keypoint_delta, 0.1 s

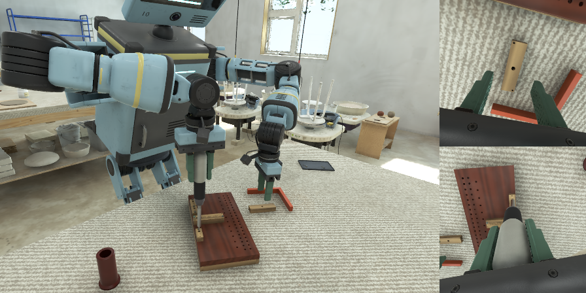R -39 312 592, 0 100 0, -93 0 -36, 35. L 166 469 783, -1 100 0, -21 0 98, 53. Base. Camera 1303, 1 37 93, 100 -4 0

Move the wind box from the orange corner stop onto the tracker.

R501502498468500488531500513 L500500500500500500500500500
